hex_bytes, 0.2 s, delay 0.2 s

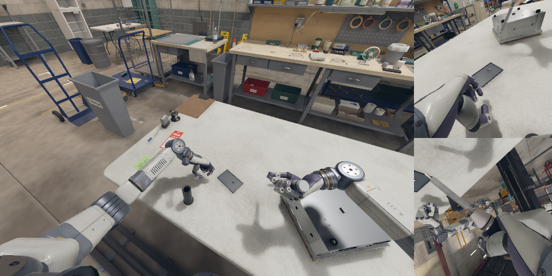R 216 446 275, -89 -19 42, -46 52 -72, 0, tips 16 41 123, 17 49 125, 6 41 75, -10 39 73, -22 38 70. L -11 664 406, 13 93 -34, -93 -1 -37, 11, tips 18 -28 106, 18 -66 108, 6 -43 74, -10 -40 66, -21 -39 60. Base. Camera 1466, 0 70 72, 100 0 0

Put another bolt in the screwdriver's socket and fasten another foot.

7E95FD7148E593E974FFF800800800800800800800800800800800800800800800800800800800800800E14800800800800800800800800800800800800800800800800800800
